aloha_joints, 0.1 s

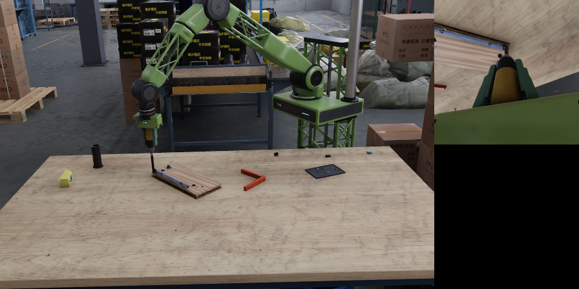R joints -2 52 86 -1 43 142, 964 25 155, -3 -2 -100, 66 -75 0, 34. Torso joints 700. Base. Camera 1625 1703 845, -47 -80 -37, -85 52 -3
[-0.032, 0.905, 1.508, -0.023, 0.754, 2.475, 0.32, 0.700, 0.000, 0.000, 0.000]

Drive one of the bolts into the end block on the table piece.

[-0.035, 0.903, 1.511, -0.033, 0.749, 2.486, 0.22, 0.700, 0.000, 0.000, 0.000]
